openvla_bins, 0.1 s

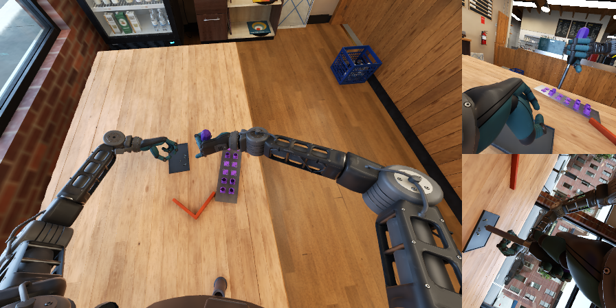R -125 -71 574, -71 -55 44, -69 65 -31, 0, tips 66 95 79, 21 30 72, 5 27 64, -12 29 63. L -251 11 694, 64 67 39, -68 72 -13, 3, tips 17 -34 107, 18 -60 108, 7 -43 74, -10 -41 66. Base. Head 7 66. Camera 710, 0 -41 -91

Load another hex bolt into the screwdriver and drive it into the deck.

143 127 134 125 135 126 0 128 128 128 128 128 128 128 128 128 128 128 128 130 128 128 134 125 146 8 128 128 128 128 128 128 128 128 128 128 128 128 128 128 128 128 128
